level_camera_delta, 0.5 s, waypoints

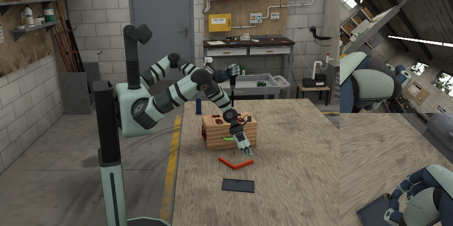R 329 744 1413, 28 95 14, 15 10 -98, 0, tips 13 33 90, 16 44 91, 6 38 53, -9 36 47. L 305 387 1638, 11 -31 -95, -95 23 -19, 0, tips 33 -53 86, 17 -30 64, 4 -28 61, -8 -26 55. Base. Camera 892, -2 34 94, 100 5 0

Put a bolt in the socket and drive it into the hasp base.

R500462501500479494500t503507496i502493496m500499501r500499500 L500499500501500500500t496490494i500493478m500490483r501489485 B500500500
